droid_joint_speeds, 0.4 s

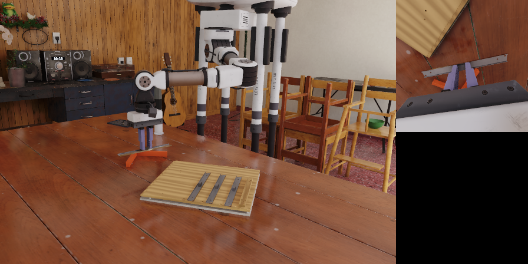R joints -50 79 93 95 -79 -88 -116, 772 14 89, 0 0 -100, 94 -34 0, 17. Torso joints 679. Base. Camera 1597 730 439, -82 -50 -27, -53 85 2

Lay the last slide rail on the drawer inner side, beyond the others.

[-0.12, -0.01, -0.10, -0.46, -0.01, 0.00, -0.18, 0.90, 0.001, 0.000, 0.000, 0.000]
